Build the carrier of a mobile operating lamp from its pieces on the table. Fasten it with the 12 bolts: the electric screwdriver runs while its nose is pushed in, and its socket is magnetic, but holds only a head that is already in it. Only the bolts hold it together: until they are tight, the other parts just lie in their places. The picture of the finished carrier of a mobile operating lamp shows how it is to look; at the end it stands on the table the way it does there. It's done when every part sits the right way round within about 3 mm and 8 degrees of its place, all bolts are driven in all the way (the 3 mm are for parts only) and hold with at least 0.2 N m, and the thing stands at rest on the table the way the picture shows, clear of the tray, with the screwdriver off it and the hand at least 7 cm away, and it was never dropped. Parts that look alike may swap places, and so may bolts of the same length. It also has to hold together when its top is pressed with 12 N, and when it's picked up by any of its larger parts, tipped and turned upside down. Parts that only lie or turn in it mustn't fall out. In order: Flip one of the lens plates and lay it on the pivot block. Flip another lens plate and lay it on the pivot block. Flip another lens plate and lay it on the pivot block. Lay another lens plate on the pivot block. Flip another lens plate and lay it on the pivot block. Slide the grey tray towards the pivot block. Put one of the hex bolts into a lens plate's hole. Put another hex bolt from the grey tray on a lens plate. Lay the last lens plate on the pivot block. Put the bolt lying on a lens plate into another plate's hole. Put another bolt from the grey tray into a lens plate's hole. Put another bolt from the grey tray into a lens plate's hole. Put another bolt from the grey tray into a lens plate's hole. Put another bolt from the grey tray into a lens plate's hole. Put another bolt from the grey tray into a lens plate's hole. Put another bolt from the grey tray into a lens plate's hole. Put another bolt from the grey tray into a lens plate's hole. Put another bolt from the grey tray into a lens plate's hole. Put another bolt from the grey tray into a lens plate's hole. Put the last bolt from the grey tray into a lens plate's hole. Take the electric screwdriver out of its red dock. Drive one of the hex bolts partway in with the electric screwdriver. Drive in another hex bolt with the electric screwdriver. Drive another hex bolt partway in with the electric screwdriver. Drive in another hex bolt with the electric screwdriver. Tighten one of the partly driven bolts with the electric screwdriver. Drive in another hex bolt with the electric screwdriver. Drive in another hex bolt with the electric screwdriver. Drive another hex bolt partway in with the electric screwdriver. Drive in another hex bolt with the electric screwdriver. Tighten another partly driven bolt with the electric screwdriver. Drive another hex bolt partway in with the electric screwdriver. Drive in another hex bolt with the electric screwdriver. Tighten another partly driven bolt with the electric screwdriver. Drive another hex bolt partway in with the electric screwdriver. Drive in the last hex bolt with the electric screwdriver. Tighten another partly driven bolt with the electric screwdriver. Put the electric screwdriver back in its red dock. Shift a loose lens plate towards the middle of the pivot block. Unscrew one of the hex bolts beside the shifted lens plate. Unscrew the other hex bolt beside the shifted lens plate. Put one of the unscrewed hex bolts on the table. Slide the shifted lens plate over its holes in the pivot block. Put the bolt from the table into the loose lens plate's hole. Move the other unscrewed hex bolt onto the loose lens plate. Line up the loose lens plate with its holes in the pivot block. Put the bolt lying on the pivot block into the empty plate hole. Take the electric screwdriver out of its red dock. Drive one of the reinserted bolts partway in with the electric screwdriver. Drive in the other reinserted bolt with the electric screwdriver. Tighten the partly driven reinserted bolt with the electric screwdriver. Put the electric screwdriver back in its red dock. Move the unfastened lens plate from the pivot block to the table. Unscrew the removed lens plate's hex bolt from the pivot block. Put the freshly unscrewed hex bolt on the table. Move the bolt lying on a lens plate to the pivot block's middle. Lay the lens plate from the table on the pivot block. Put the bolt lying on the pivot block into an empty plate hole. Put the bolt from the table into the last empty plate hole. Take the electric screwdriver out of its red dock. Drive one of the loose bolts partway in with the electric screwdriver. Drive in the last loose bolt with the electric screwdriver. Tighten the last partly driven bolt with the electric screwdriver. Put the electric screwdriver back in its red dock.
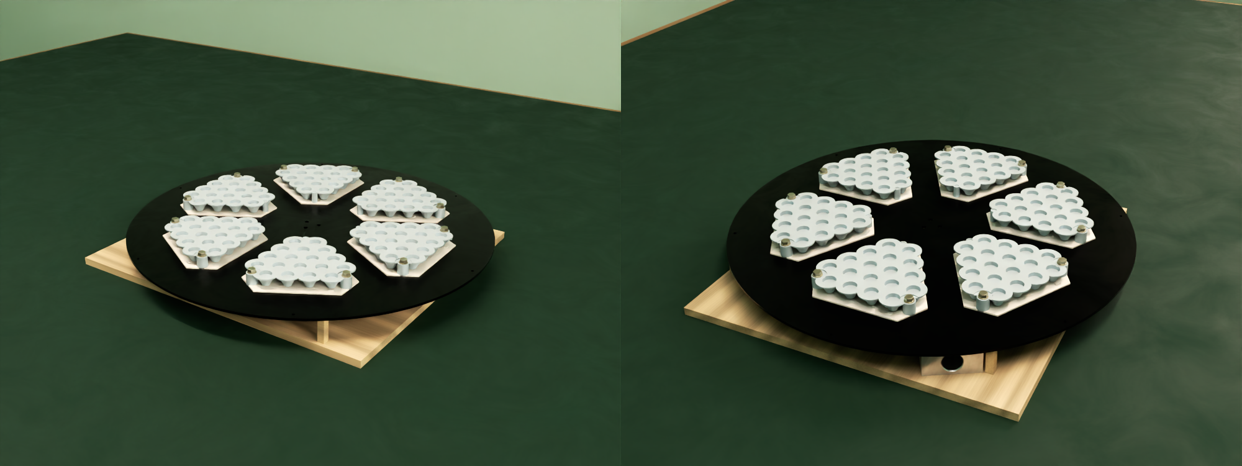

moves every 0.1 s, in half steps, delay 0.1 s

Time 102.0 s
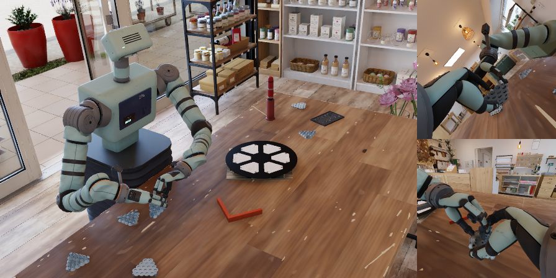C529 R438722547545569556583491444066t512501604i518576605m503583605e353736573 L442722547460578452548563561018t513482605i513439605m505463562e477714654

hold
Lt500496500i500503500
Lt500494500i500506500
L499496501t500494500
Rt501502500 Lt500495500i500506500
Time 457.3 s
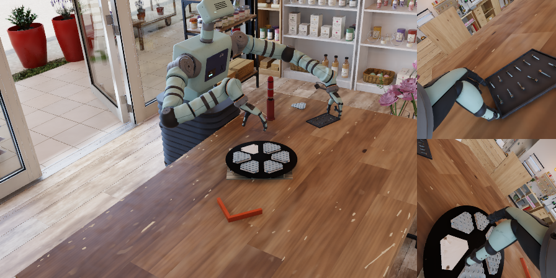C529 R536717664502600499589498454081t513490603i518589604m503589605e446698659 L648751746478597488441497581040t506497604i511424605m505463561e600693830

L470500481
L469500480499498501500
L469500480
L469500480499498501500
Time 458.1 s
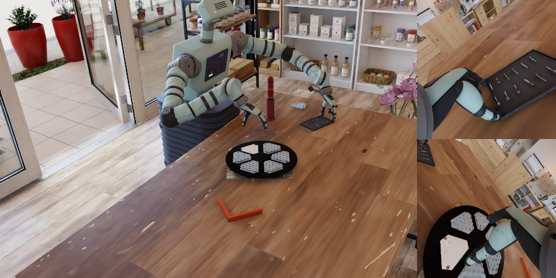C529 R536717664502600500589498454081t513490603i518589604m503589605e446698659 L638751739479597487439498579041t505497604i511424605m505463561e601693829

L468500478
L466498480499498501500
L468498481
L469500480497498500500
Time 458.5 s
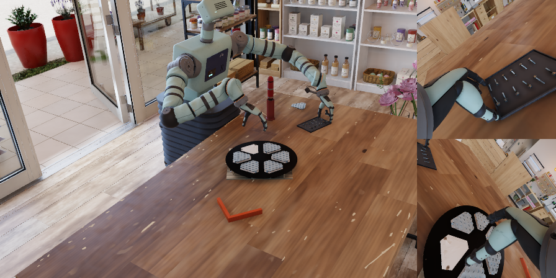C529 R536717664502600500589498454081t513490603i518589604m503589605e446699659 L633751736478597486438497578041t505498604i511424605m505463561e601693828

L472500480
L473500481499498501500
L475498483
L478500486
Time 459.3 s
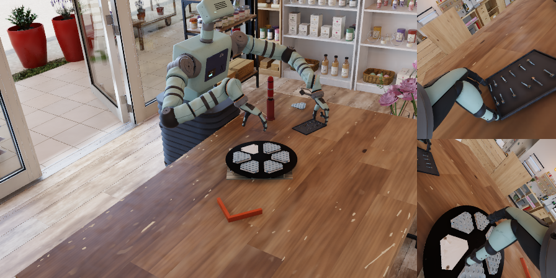C529 R536717664502600500589498454081t513490603i518589604m503589605e446698659 L627751731479597486436497577042t505498604i512424605m505463561e600694827

hold
L494500497
hold
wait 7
L492500494
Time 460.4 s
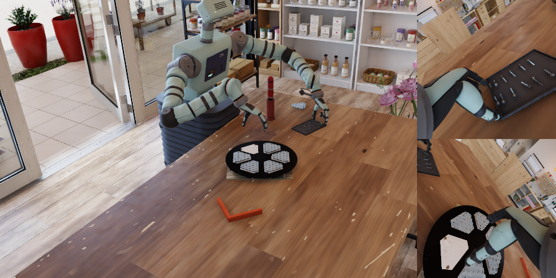C529 R536717664502600500589498454081t513490603i518589604m503589605e446699659 L627751731478597486436497577042t506498604i512424605m505463561e600694827

L487500493
L483500491
L480500488
L478500486
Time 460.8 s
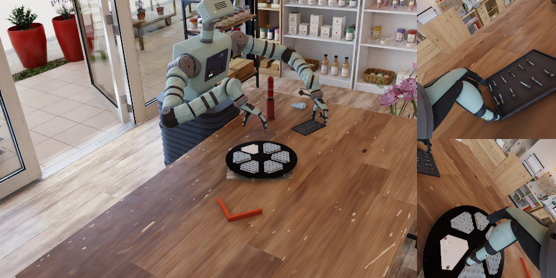C529 R536717664502600500589498454081t513490603i518589604m503589605e446699659 L625751730479597486436497577042t506498604i511424605m505463561e600694826

L475500483
L470500481
L469500480
L469500480
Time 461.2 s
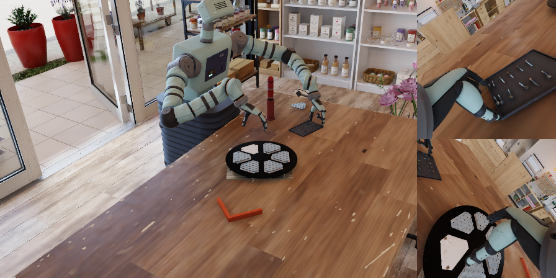C529 R536717664502600500589498454081t513490603i518589604m503589605e446699659 L621751727479597486436497577042t505498604i511423605m505463561e600695824

L466500480
L466500480
L469500480
L469500480
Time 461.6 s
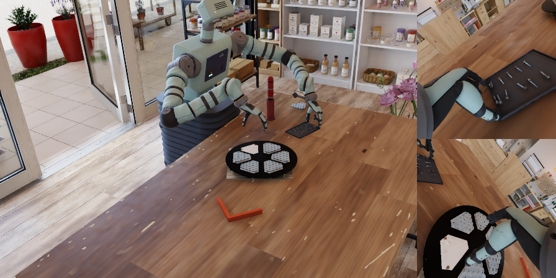C529 R536717664502600500589498454081t513490603i518589604m503589605e446698659 L616751723479597486436497577042t505498604i511423605m505463561e600697822

L466500480
L466500480
L469500480
L469500480
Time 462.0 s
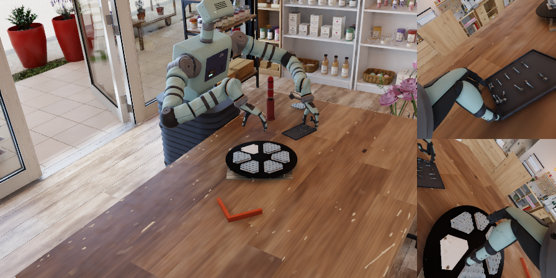C529 R536717664502600500589498454081t513490603i518589604m503589605e446698659 L611751720479597486436497577042t505498604i511423605m505463561e599698819

L469500480
L469500480
L472500483
L473500484
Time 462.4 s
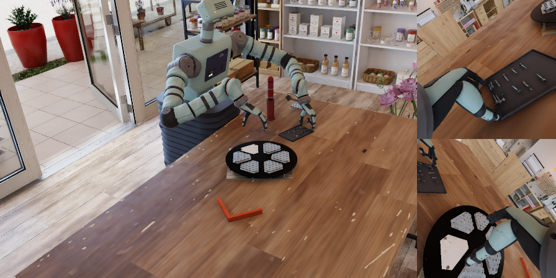C529 R536717664502600500589498454081t513490603i518589604m503589605e446698659 L606751717479597486436497577042t505498604i511423605m505463561e598699816

L476500487
L480500488
L483498491
L486498491
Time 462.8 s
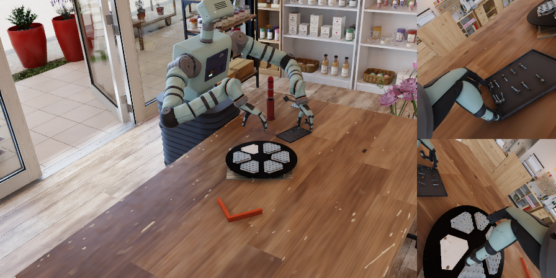C529 R536717664502600500589498454081t513490603i518589604m503589605e446699659 L604751715479597486436497577042t505498604i511423605m505463561e598700814

hold
hold
hold
hold
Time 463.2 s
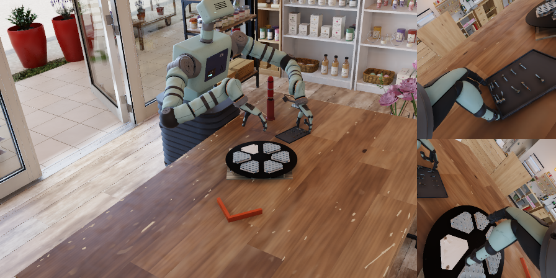C529 R536717663502600500589498454081t513490603i518589604m503589605e446698659 L603751714479597486436497577042t506498604i511423605m505463561e598700814

Le475550500
hold
L494498500
hold
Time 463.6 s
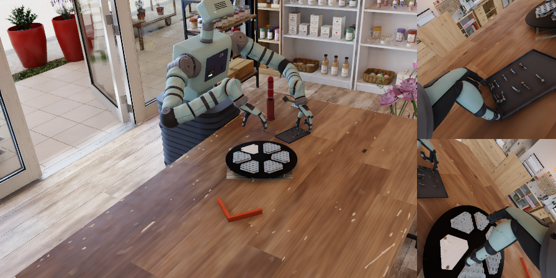C529 R536717663502600500589498454081t513490603i518589604m503589605e445698659 L603751714479597485436497577042t507498604i512423605m505463561e595706814

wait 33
L497498500
L499496501
L501488501
L504478504
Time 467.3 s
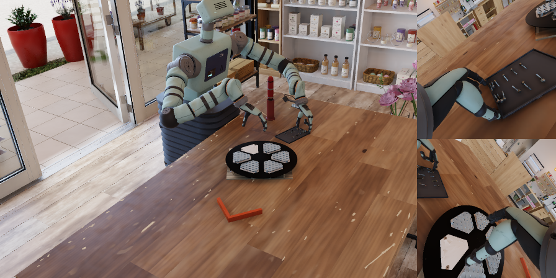C529 R536717663502600500589498454081t513490603i518589604m503589605e445699659 L603750715478597485436497577041t509498604i513424605m505463561e595706815

L504464507
L506452514501500499500t502500500
L508448534504500496500t501504500i500496500m500500501
L512450552504500493500t501510500i500491500
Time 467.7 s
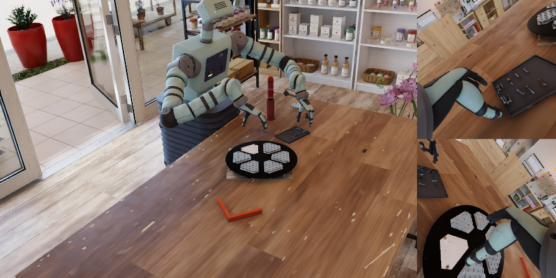C529 R535717663502600500589498454081t513490603i518589604m503589605e445698659 L605741718480597486436498577042t512498605i513423605m505463561e598701818

L518452569506498492500t500512499i500488499m500500501
L522454582509498492500t500509498m500500501
L522452588510498490500t500505499i500496499
L520450592511498489500
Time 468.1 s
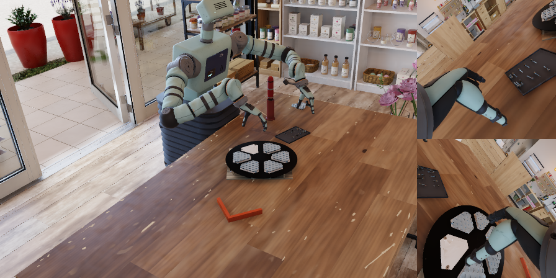C529 R535717663502600500589498454081t513490603i518589604m503589605e445698659 L609731735488599491435499576060t513510603i513412604m505463562e600692833

L520452592511498489500
L519456591510496490500
L517458589510496490500
L515462584510498490500
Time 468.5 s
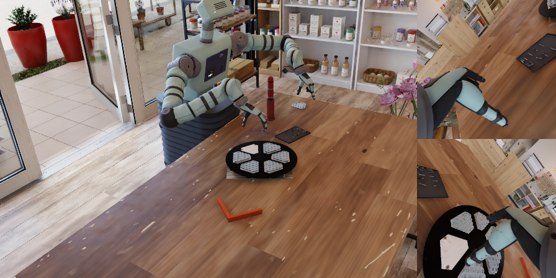C529 R535717663502600500589498454081t513490603i518589604m503589605e446699659 L614722755496600498433499574061t513511603i513411604m505463562e599680850

L512470561507498493500
L508480537504498496500
L504490518504500499500
hold
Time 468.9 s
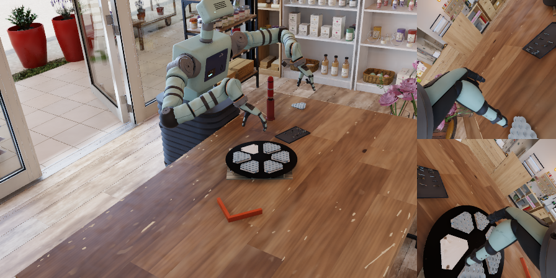C529 R535717663502600500589498454081t513490603i518589604m503589605e446699659 L616717765500600502432499573061t513511603i513411604m505463562e596673857

hold
L499496501
hold
hold
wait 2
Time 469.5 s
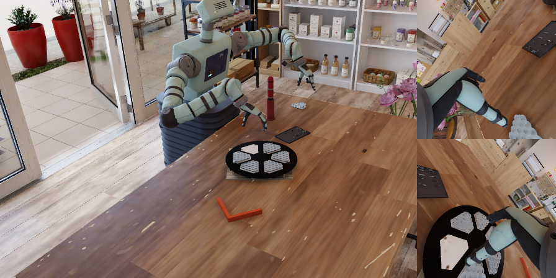C529 R536717663502600500589498454081t513490603i518589604m503589605e446699659 L616717765500600502432498573061t513511603i513411604m505463562e596673857

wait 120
Ri499500500m500496500
Ri498500500m500476497
Ri496500500m501455481
Ri496500500m502455466
Rm502471462
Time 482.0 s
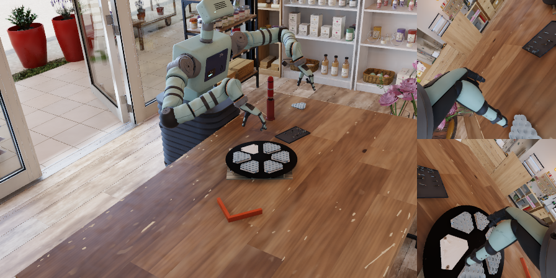C529 R536717663502600500589498454070t513490603i515589604m503555596e446699659 L616717765500600502432498573061t513511603i513411604m505463562e596673857

Rm501489474
hold
hold
hold
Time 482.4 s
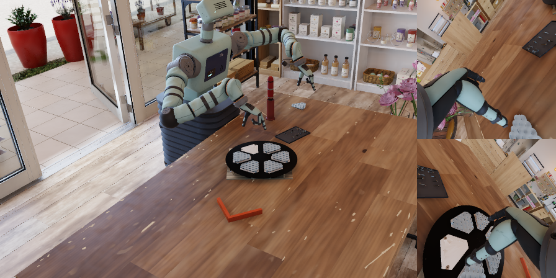C529 R536717663502600500589498454060t513490603i513589604m505536563e446699659 L616717765500600502432498573061t513511603i513411604m505463562e596673857

hold
R499498499t500508501i500493501
R502502487501502499500t500511499i500488496
R509508472506506497500t500514493i500485490
R515518449511512494500t500513487i500487487
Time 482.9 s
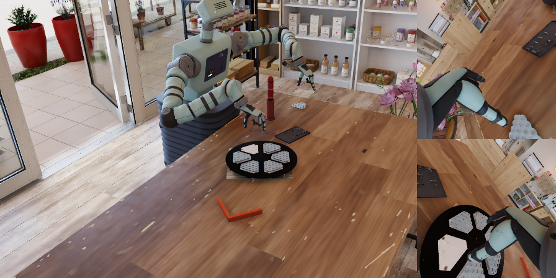C529 R537718660503600502588499452043t513501602i513576601m505536563e446700659 L616717765500600502432498573061t513511603i513411604m505463562e596673857

R521526430516516493500t500510488i500490490
R525532420516518493500t500510492i500490495
R529534418514518492500t500510497i501490499
R531532420514518489500t501511499i502488500
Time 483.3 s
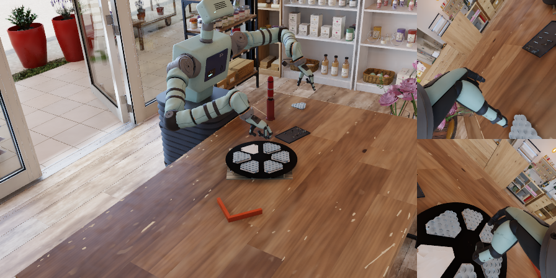C529 R543725643508599514581501442023t513514591i514563591m505536563e451704661 L616717765500600502432498573061t513511603i513411604m505463562e596673857

R528528425513518490500t501510500i500495501
R520518444509514492500i500495500
R510508465504508493500t500503500i500499500
R502502484t499498499i501492497m500500499
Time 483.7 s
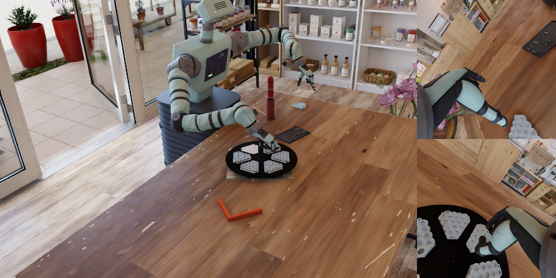C529 R548730631516596521575502434010t514523591i514556592m505536563e457706662 L616717765500600502432498573061t513511603i513411604m505463562e596673857

R499498499499502499500t501507496i503486493m501500497
R499496501t502516492i504481489
Ri503486492m500500497
Rt500496503i498511506m500500502
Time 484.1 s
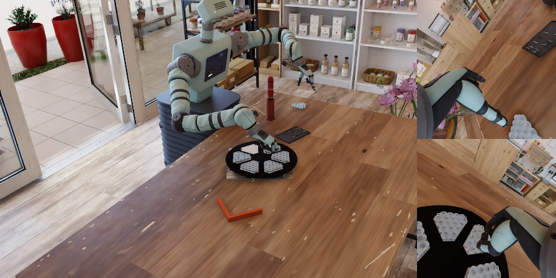C529 R548730630516597521575502434000t515532586i517541585m506536560e457706662 L616717765500600502432498573061t513511603i513411604m505463562e596673857

Rt499493504m500500502
Rm500500502 B498499505
Rm500501501 B494498515
B490496528
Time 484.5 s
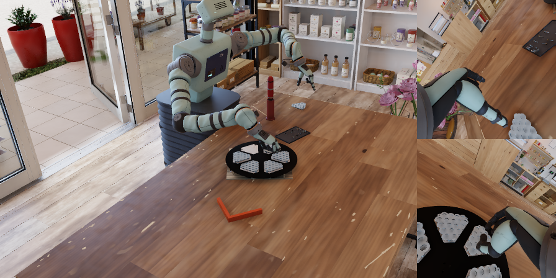C529 R551731632516597521576502435007t514525590i515554592m505536562e458706662 L616718768500600502431498572061t513511603i513411604m505463562e593672860

L496494504499500499500 B486493540
B482491550
B479490559
B477489566
